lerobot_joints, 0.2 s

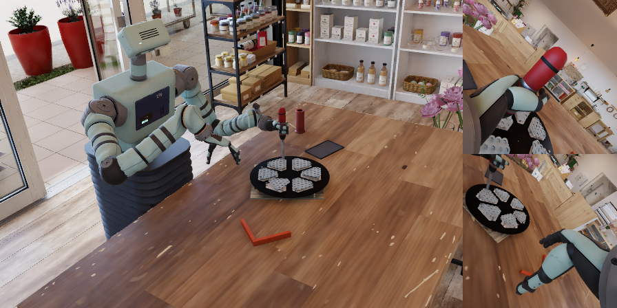R joints 71 49 -36 110 94 -101 60, 541 -100 217, 1 0 -100, 82 57 1, 81, tips 13 -11 103, 18 87 105, 3 89 105. L joints 14 22 6 118 40 -38 99, 570 243 180, 64 -77 1, -76 -64 8, 0, tips 29 -53 87, 17 -30 58, 5 -30 57. Torso joints 184. Base. Camera 1442 -1170 1007, -55 68 -48, 80 60 -7
{"right_j1.pos": 71.2, "right_j2.pos": 49.3, "right_j3.pos": -35.8, "right_j4.pos": 109.8, "right_j5.pos": 94.1, "right_j6.pos": -100.8, "right_j7.pos": 60.2, "right_grip.pos": 100, "right_thumb_x.pos": 13.0, "right_thumb_y.pos": -10.5, "right_thumb_z.pos": 103.0, "right_index_x.pos": 17.6, "right_index_y.pos": 87.4, "right_index_z.pos": 104.8, "right_middle_x.pos": 3.1, "right_middle_y.pos": 89.1, "right_middle_z.pos": 105.3, "left_j1.pos": 14.5, "left_j2.pos": 21.6, "left_j3.pos": 5.9, "left_j4.pos": 118.0, "left_j5.pos": 40.3, "left_j6.pos": -38.2, "left_j7.pos": 98.6, "left_grip.pos": 0, "left_thumb_x.pos": 29.3, "left_thumb_y.pos": -52.9, "left_thumb_z.pos": 86.7, "left_index_x.pos": 16.5, "left_index_y.pos": -30.5, "left_index_z.pos": 58.2, "left_middle_x.pos": 4.6, "left_middle_y.pos": -30.0, "left_middle_z.pos": 57.3, "t1.pos": 184.0, "forward.pos": 0.0, "left.pos": 0.0, "turn_left.pos": 0.0}

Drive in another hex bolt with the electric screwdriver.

{"right_j1.pos": 71.4, "right_j2.pos": 49.2, "right_j3.pos": -35.9, "right_j4.pos": 109.7, "right_j5.pos": 94.1, "right_j6.pos": -100.9, "right_j7.pos": 60.1, "right_grip.pos": 100, "right_thumb_x.pos": 13.2, "right_thumb_y.pos": -10.6, "right_thumb_z.pos": 103.0, "right_index_x.pos": 17.6, "right_index_y.pos": 88.8, "right_index_z.pos": 104.0, "right_middle_x.pos": 3.1, "right_middle_y.pos": 89.3, "right_middle_z.pos": 105.2, "left_j1.pos": 14.4, "left_j2.pos": 21.6, "left_j3.pos": 5.9, "left_j4.pos": 117.5, "left_j5.pos": 40.5, "left_j6.pos": -37.6, "left_j7.pos": 98.4, "left_grip.pos": 0, "left_thumb_x.pos": 28.5, "left_thumb_y.pos": -55.7, "left_thumb_z.pos": 85.1, "left_index_x.pos": 18.5, "left_index_y.pos": -38.5, "left_index_z.pos": 47.2, "left_middle_x.pos": 4.9, "left_middle_y.pos": -38.0, "left_middle_z.pos": 48.3, "t1.pos": 183.7, "forward.pos": 0.2, "left.pos": -0.2, "turn_left.pos": 0.0}
